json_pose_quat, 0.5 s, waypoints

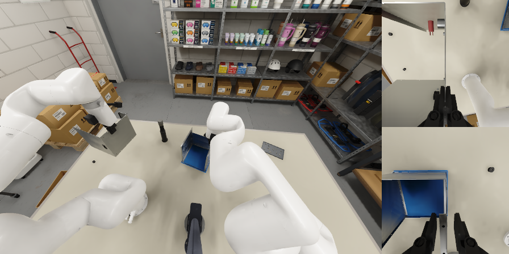R 391 -76 939, 0 0 -100, -31 -95 0, 28. L 292 443 1109, -1 0 -100, -28 -96 0, 0. Camera -81 9 1568, 68 8 -73, 11 -99 0
{"right": {"position": [0.391, -0.076, 0.939], "rotation": [0.001, 0.988, -0.155, -0.001], "gripper": 0.028}, "left": {"position": [0.292, 0.443, 1.109], "rotation": [0.000, 0.990, -0.140, -0.003], "gripper": 0.000}}

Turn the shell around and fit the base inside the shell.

{"right": {"position": [0.390, -0.074, 1.009], "rotation": [0.001, 0.988, -0.153, 0.000]}, "left": {"position": [0.292, 0.442, 1.111], "rotation": [-0.002, 0.990, -0.140, -0.003]}}
